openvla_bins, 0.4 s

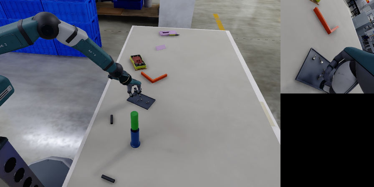R -26 17 1119, 10 87 48, 76 -37 53, 0, tips 18 38 106, 19 52 108, 7 45 63. Base. Camera 1551, 0 -75 -66

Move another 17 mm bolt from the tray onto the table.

118 133 120 140 140 180 0 128 128 129 128 129 129 128 128 130 128 128 128
